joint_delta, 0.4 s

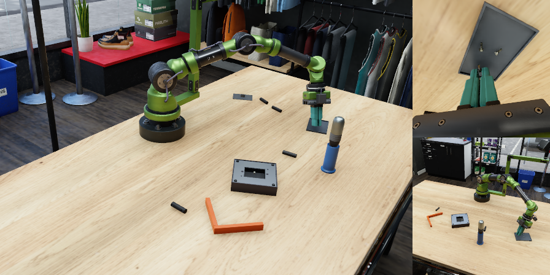R joints -55 65 -7 48 -37 81 72, 424 418 30, 27 -21 -94, 62 78 1, 6. Camera 931 -1023 732, -51 72 -48, 80 60 5

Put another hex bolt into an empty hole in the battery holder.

R564411563594494456399494
